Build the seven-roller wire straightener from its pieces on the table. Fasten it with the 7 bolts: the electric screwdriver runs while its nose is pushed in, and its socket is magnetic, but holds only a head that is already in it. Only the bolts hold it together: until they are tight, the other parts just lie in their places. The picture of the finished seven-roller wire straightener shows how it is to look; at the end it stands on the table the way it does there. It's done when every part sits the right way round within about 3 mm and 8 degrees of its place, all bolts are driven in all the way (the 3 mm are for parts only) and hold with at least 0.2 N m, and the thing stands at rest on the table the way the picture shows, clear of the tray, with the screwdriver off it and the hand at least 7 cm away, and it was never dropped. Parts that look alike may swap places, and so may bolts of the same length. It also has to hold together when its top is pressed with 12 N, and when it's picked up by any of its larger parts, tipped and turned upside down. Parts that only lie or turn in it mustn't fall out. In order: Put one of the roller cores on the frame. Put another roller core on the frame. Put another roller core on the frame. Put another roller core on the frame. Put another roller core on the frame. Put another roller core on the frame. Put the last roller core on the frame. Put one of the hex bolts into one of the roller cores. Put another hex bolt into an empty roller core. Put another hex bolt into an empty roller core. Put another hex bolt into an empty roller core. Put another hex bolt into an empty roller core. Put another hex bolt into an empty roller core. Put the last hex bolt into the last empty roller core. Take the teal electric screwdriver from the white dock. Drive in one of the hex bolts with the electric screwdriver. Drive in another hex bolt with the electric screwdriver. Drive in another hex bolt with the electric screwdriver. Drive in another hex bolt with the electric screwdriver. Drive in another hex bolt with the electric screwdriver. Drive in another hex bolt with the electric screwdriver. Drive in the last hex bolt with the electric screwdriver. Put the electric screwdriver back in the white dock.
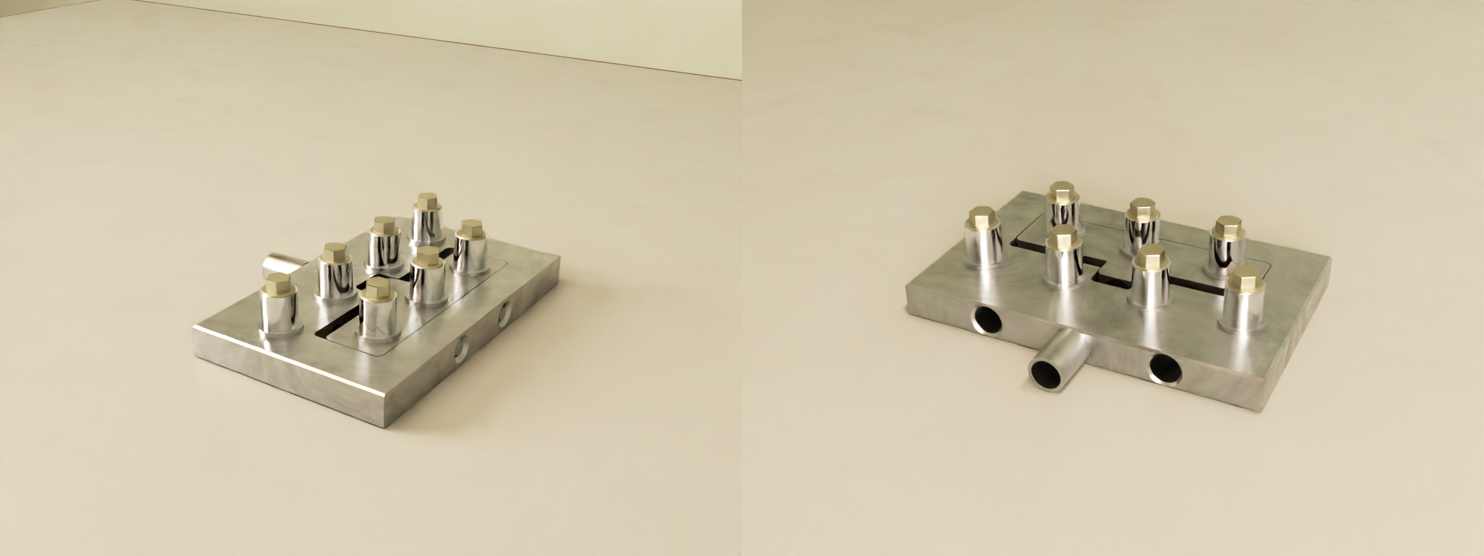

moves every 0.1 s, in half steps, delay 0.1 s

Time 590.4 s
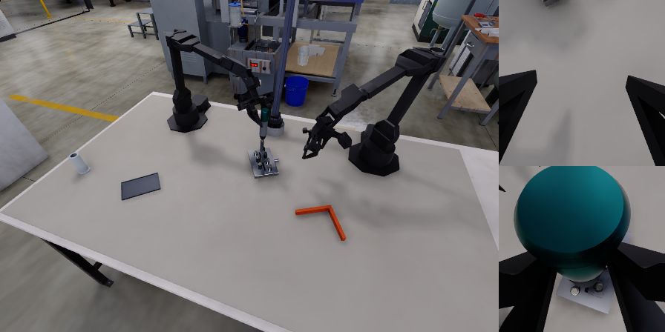C545 R510638443537577448418501443031 L551660425471595511531499595066

R496430500492502486500
R500436498
hold
R502444496492500488500
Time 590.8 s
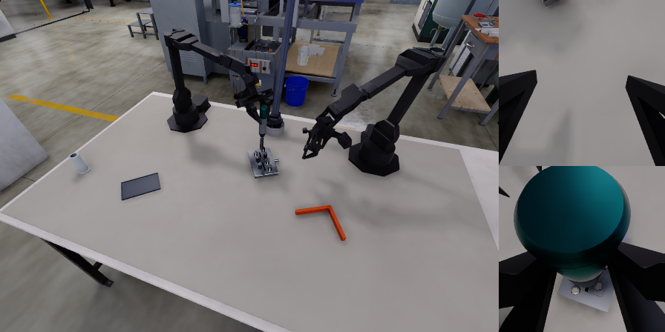C545 R510636443538577448418502443031 L551660425471595511531499595066

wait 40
R502446496
R504440496492500488500
R506436496
R506434496
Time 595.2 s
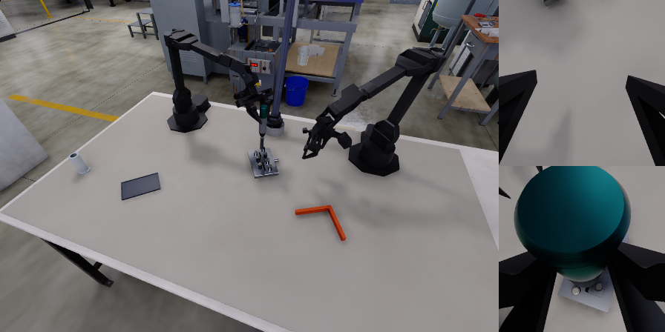C545 R510636443538576448418502443031 L551660425471595511531499595066

R510440496
R514454494490498490500
R520464494
R522464492488498490500
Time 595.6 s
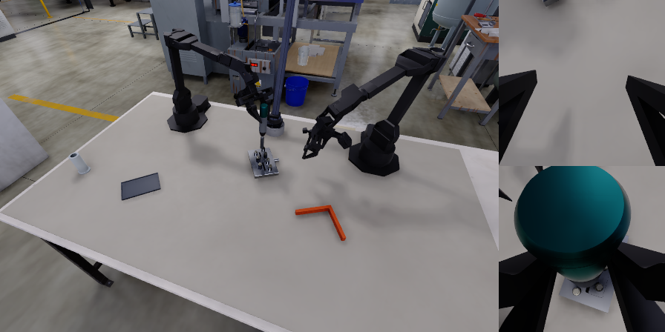C545 R510635443538576448417502444031 L551660425471595511531499595066

R524464492488498490500
R526464492488498490500
R524464492488498490500
R524468494
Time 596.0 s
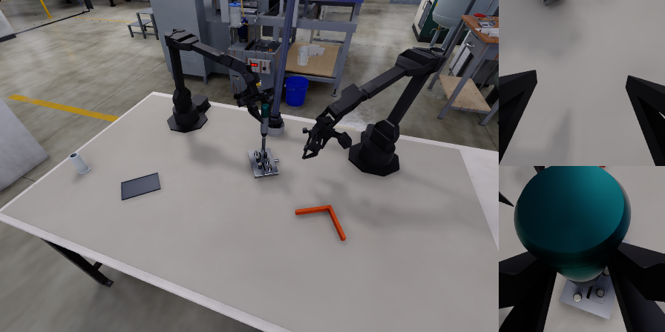C545 R511634442539574445417501444031 L551660425471595511531499595066

R520474496490498492500
R516480498
R512482500
R508484502
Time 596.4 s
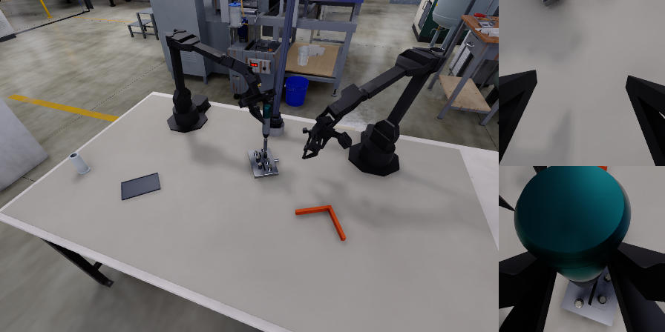C545 R513635441539572443417501444031 L551660425471595511531499595066

R506486504496498496500
hold
hold
hold
hold
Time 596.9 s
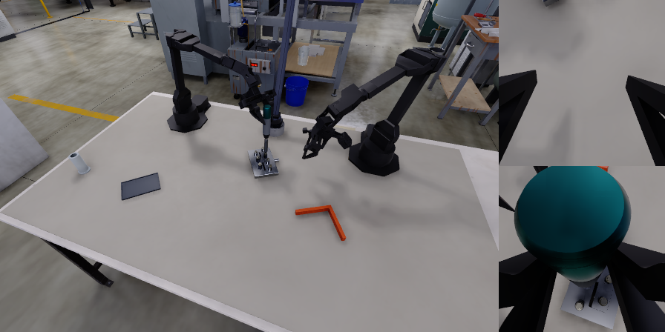C545 R513635441540572443418501443031 L551660425471595511531499595066

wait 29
R506478500
R506476496496500494500
R506476492496502494500
hold
R506476492496502492500
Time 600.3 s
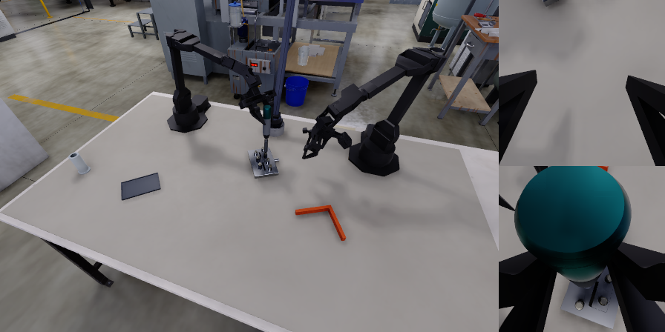C545 R513636441539572443417501444031 L551660425471595511531499595066

R506474492496502492500
R506474492496502494500
R506478492
R506480492496500496500
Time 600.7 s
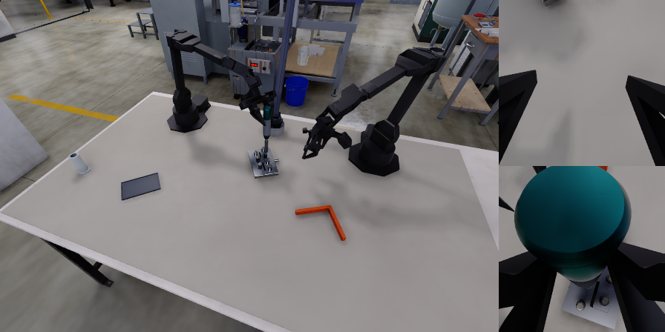C545 R513637441539572443417501445031 L551660425471595511531499595066

R506482494496500496500
R506486494498500496500
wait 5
R506482496
R504462496494498492500
R502440498492498488500
R502434498
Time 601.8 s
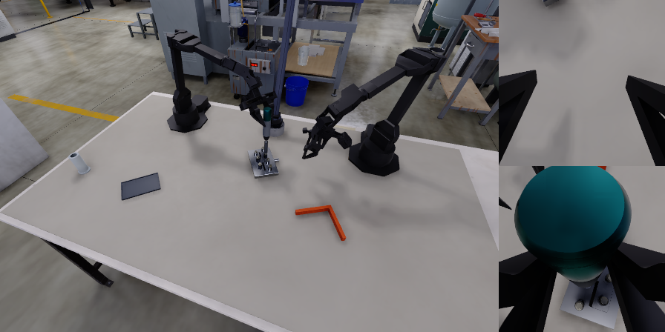C545 R513638441538573443417501445031 L551660425471595511531499595066

R502432498490498488500
R500430498490498488500
hold
R502436498
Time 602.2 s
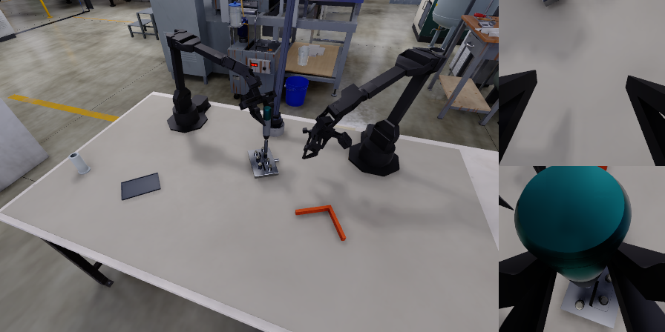C545 R513637441539572443417501444031 L551660425471595511531499595066

hold
hold
hold
hold
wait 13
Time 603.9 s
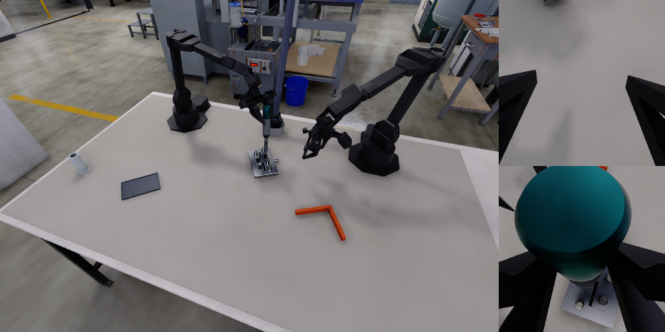C545 R513636441539572443417501444031 L551660425471595511531499595066

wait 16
R504450496
R504466494494502492500
R506476492496504492500
R504480490
R506482492498504494500
